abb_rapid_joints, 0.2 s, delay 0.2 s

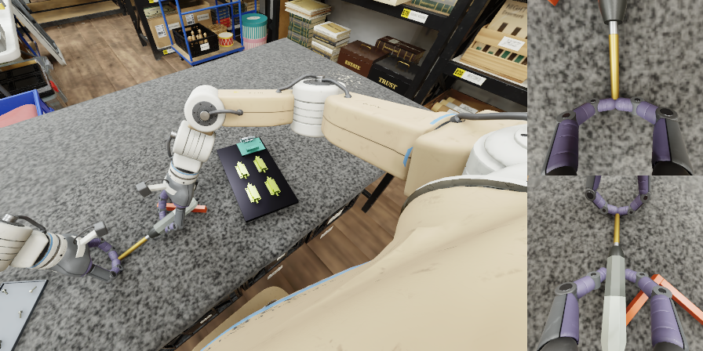R joints 72 16 -78 80 -64 -4 147, 423 -2 45, 1 54 -84, 100 -1 1, 20, tips 0 -18 145, 0 19 146. L joints 81 25 -95 83 -64 0 147, 426 132 -1, 1 -30 -96, -100 0 -1, 0, tips 0 7 130, 0 -6 131. Torso joints 441. Base. Head -37 52. Camera 88 -45 543, 49 -37 -79, -60 -80 0
T_ROB_R: MoveAbsJ [72.4,15.5,-77.6,79.7,-64.3,-3.8,146.9], vmax, fine, tool0;
T_ROB_R: g_MoveTo 19.8;
T_ROB_R: Set_thumb [0.0,-17.8,145.5];
T_ROB_R: Set_index [0.0,18.6,145.6];
T_ROB_L: MoveAbsJ [80.7,24.8,-95.4,83.2,-64.0,-0.3,146.9], vmax, fine, tool0;
T_ROB_L: g_MoveTo 0.0;
T_ROB_L: Set_thumb [0.0,7.0,129.7];
T_ROB_L: Set_index [0.0,-6.0,130.6];
Set_torso [441.3];
Set_base [0.0,0.0,0.0];
Set_head [-37.0,52.0];

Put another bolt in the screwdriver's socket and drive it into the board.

T_ROB_R: MoveAbsJ [72.5,14.6,-77.7,79.1,-64.0,-3.8,146.9], vmax, fine, tool0;
T_ROB_R: g_MoveTo 5.1;
T_ROB_R: Set_thumb [0.0,15.9,126.5];
T_ROB_R: Set_index [0.0,-25.7,116.9];
T_ROB_L: MoveAbsJ [80.5,24.5,-95.4,83.1,-63.7,-0.3,146.9], vmax, fine, tool0;
T_ROB_L: Set_thumb [0.0,1.4,127.4];
T_ROB_L: Set_index [0.0,7.4,120.7];
